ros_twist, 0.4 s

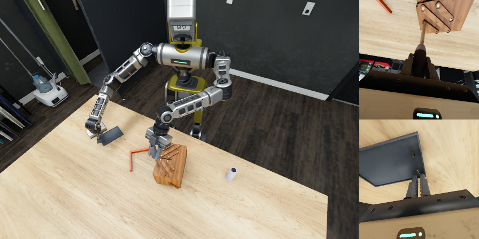R 475 -488 20, -21 -29 -94, 80 -60 0, 8. L 647 7 280, 52 -19 -84, 34 94 0, 29. Base. Camera 969 240 1000, -60 -18 -78, -25 97 -3

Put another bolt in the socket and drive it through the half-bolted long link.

right_twist: {linear: {x: 0.010, y: 0.002, z: -0.003}, angular: {x: 0.00, y: 0.00, z: 0.00}}
right_gripper: {position: 0.009}
left_twist: {linear: {x: -0.007, y: 0.002, z: -0.008}, angular: {x: 0.00, y: 0.00, z: 0.00}}
left_gripper: {position: 0.020}
cmd_vel: {linear: {x: 0.000, y: 0.000}, angular: {z: 0.000}}
